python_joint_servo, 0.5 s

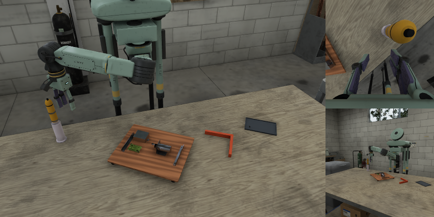R joints 3 107 74 112 68 98 -72, 423 -376 176, 0 2 -100, -73 -68 -1, 56. Torso joints 589. Base. Camera 1392 -207 779, -78 22 -58, 28 96 -1
arm.servo_j([0.057, 1.865, 1.299, 1.946, 1.185, 1.716, -1.249])
arm.gripper.move(0.056)
torso.move(0.589)
base.move(0.000, 0.000, 0.000)

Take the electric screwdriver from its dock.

arm.servo_j([0.116, 1.869, 1.294, 1.918, 1.195, 1.716, -1.175])
